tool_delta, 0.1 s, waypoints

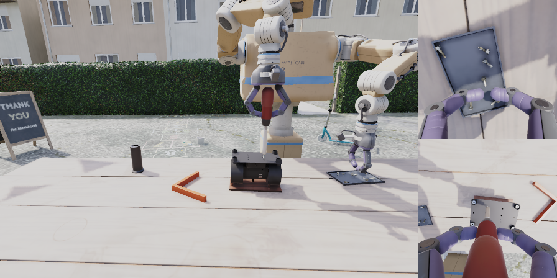R 168 128 646, 1 100 0, -100 1 6, 23, tips 0 -21 130, 0 19 130. L 524 339 730, 1 100 7, 10 -7 99, 9, tips 0 13 130, 0 -12 131. Base. Camera 366, -1 28 96, 100 2 0

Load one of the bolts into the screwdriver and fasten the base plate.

R500500498500500500485t500514492i500477485 L500500500t500499499i500500499 B500500500
